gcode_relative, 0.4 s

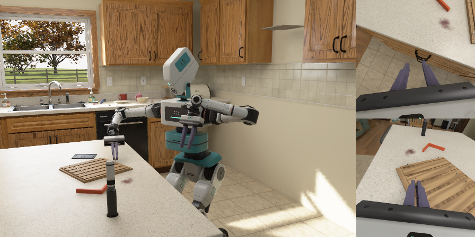R 513 -192 53, 54 64 -55, 77 -64 0, 6. L 419 268 171, 42 0 -91, 0 -100 0, 40. Base. Camera 1758 1255 594, -78 -60 -16, -61 79 -1

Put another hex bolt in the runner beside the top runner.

T1 G91 G1 X21.0 Y25.6 Z-3.1 A4.5 B-3.7 C-0.1 S0.0
